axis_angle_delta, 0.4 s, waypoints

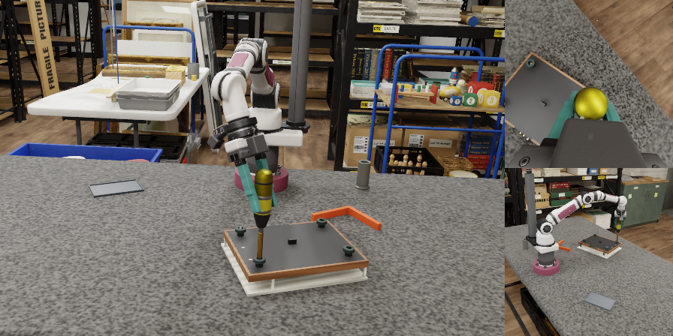R 608 18 190, 31 33 -89, 75 -67 1, 36. Camera 1596 27 608, -94 -3 -33, -5 100 4

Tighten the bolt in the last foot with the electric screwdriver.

position: -0.2 -0.1 0.7; rotation: 0.23 -0.84 0.49 0.1; gripper: 0.0
